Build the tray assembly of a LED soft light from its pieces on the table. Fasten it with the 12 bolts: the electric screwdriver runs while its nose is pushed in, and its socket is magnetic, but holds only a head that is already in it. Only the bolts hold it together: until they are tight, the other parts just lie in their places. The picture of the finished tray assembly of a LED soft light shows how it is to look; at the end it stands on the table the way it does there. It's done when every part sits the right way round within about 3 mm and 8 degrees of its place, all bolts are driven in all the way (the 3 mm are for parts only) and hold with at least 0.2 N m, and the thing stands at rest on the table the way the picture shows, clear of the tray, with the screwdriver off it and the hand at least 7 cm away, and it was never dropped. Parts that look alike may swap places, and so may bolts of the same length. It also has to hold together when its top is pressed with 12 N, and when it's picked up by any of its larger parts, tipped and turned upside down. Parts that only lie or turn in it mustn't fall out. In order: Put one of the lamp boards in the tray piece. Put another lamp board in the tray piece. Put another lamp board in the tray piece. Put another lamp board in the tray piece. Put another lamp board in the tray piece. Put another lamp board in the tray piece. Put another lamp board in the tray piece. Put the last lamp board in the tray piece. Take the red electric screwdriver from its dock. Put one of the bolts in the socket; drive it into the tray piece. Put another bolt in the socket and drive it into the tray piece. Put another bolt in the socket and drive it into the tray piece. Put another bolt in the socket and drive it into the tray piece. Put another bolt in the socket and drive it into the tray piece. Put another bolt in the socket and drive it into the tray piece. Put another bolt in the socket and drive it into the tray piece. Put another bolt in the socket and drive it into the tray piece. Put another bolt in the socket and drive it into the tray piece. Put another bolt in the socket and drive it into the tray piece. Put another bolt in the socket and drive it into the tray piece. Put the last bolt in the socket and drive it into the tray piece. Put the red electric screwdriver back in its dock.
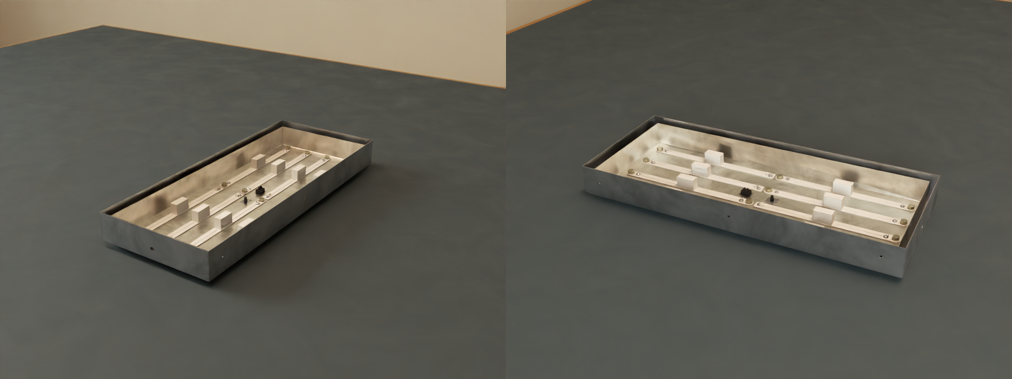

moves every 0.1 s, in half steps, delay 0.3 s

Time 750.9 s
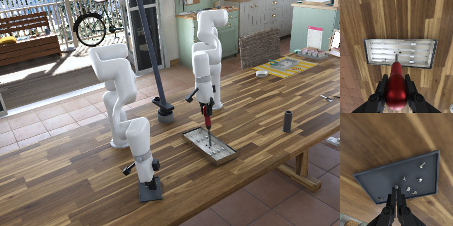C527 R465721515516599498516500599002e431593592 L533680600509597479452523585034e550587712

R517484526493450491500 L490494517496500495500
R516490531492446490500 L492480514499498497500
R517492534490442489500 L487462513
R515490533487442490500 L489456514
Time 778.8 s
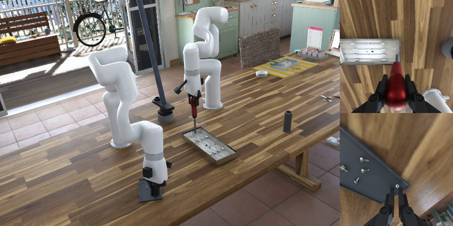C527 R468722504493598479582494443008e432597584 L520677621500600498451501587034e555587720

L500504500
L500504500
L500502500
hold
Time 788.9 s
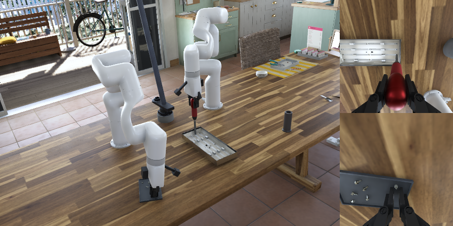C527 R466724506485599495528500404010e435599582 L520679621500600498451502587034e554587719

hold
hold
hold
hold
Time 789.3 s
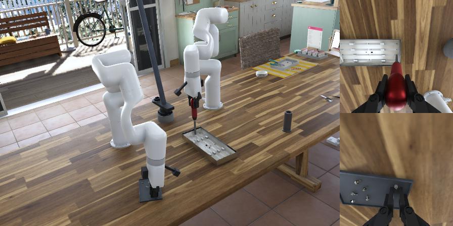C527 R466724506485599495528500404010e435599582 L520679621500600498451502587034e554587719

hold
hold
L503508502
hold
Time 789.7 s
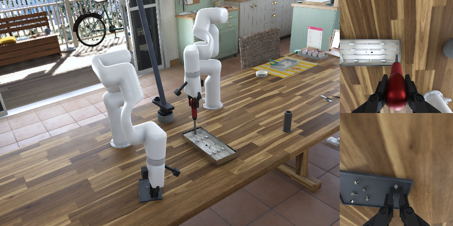C527 R466724506485599495528500404010e435599582 L520679621500600498451502587034e554587719

hold
hold
hold
L501510503
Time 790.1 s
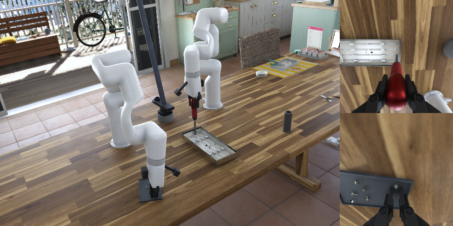C527 R466724506485599495528500404010e435599582 L520679621499600498451501587034e554587719

hold
L501508503
hold
L502508501
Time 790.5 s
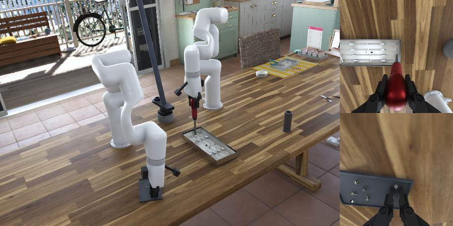C527 R466724506485599495528500404010e435599582 L520680621499600498451501587034e554587719

hold
hold
hold
hold
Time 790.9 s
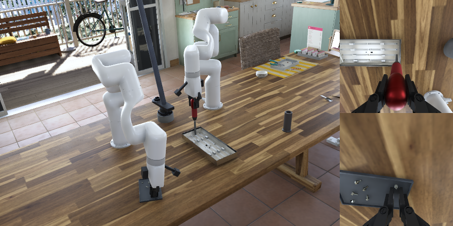C527 R466724506485599495528500404010e435599582 L520680621499600498451501587034e554587719

L501508503
hold
hold
hold
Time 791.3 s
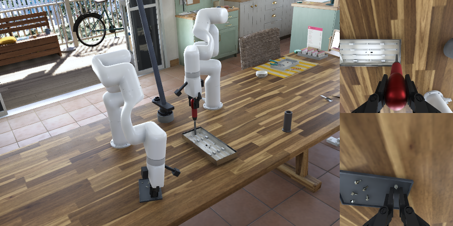C527 R466724506485599495528500404010e435599582 L520680621499600498451501587034e554587719

L502510501
hold
hold
L501506503
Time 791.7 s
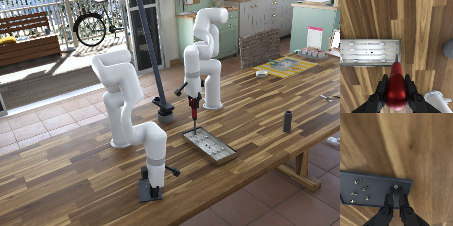C527 R466724506485599495528500404010e435599582 L520680621499600498451502587034e554587719

hold
hold
hold
Le489500503
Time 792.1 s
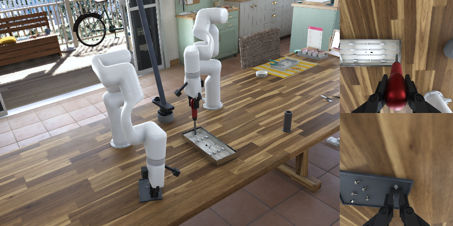C527 R466724506485599495528500404010e435599582 L520680621499600498451501587034e554587719

hold
L501508503
hold
hold
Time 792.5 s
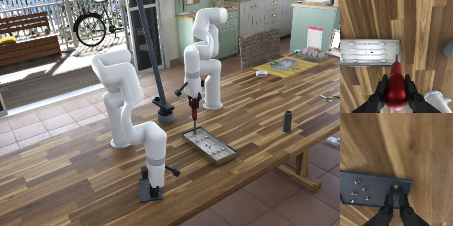C527 R466724506485599495528500404010e435599582 L520680621499600498451501587034e554587719

hold
hold
hold
hold
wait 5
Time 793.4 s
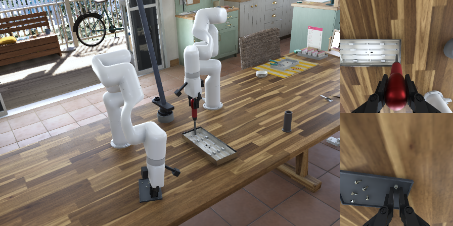C527 R466724506485599495528500404010e435599582 L520680621500600498451502587034e553587719

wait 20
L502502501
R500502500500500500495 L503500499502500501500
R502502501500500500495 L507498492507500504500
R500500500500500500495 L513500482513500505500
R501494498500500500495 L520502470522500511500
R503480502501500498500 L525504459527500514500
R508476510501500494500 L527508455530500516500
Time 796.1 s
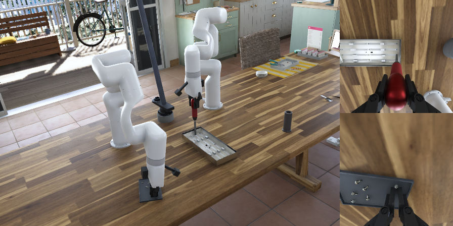C527 R466724507485599495528500404003e435599582 L520679621498600500451499587034e553587718

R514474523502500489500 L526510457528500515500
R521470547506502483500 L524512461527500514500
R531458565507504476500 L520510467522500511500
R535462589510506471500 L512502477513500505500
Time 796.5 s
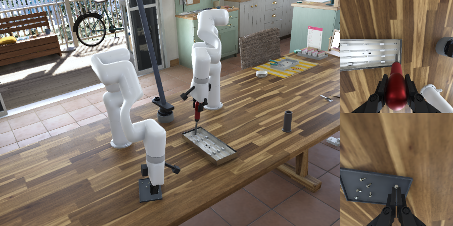C527 R467720508488599496528500404002e433597585 L526681611486597521453475585034e553588696

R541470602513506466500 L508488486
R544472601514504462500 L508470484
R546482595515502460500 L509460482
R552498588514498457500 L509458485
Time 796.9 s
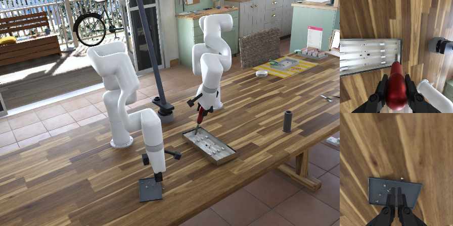C527 R474712524506600502525501403004e427590599 L529682605479592534455460580034e554591685

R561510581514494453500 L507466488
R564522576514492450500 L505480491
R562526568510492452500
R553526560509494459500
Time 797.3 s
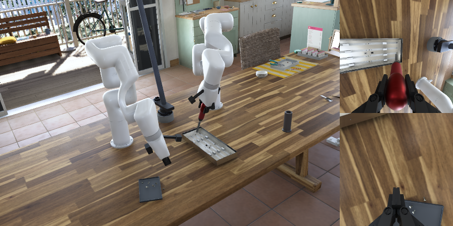C527 R485710544536593512526503403000e425588608 L531674602480592533455461580034e554591684

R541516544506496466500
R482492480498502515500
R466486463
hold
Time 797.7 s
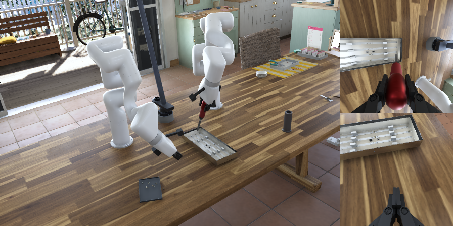C527 R497715558562576521531501405000e427589603 L532673601480592533455461580034e554591684

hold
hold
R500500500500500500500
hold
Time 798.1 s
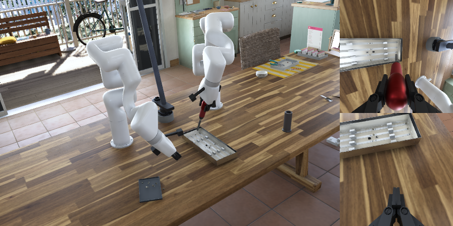C527 R493713555555582519530502405000e426588606 L532673601480592533455461580034e554591684

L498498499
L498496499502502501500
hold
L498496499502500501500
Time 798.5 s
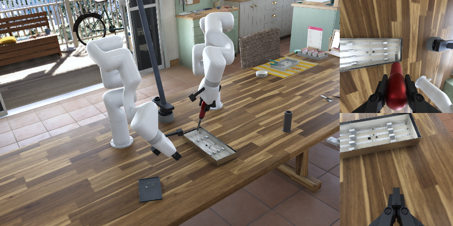C527 R494713554555581519530502405000e426588606 L532673601480592533455461580034e554591684

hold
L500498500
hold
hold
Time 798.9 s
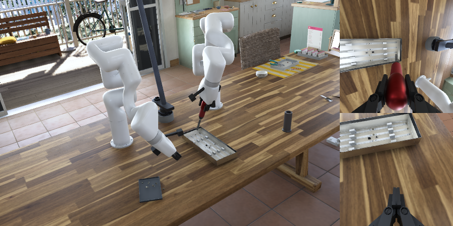C527 R494713554555582519530502405000e426588606 L531673601480592534455460580034e554592683

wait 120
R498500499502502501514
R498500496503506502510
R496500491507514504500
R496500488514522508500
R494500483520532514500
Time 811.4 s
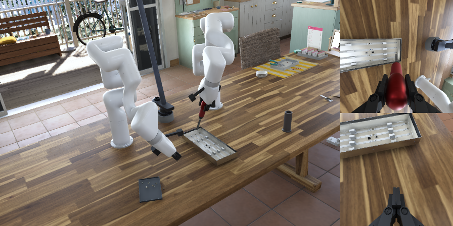C527 R494713554555582519529502404000e426588606 L531673601480592534455460580034e554592683

R492500479525542517500
R489498475526548518500
R489500472527552521500
R490498470527554521500
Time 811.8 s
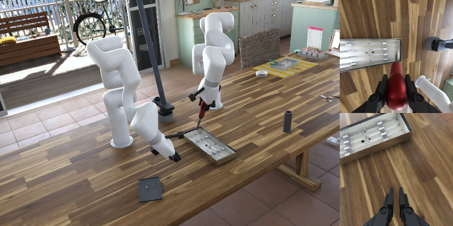C527 R492713551552583518513513402010e426589605 L531673601480592534455460580034e554592683

R490498473525556520500
R490500473524556519500
R490500473524556519500
R487498471524558519500
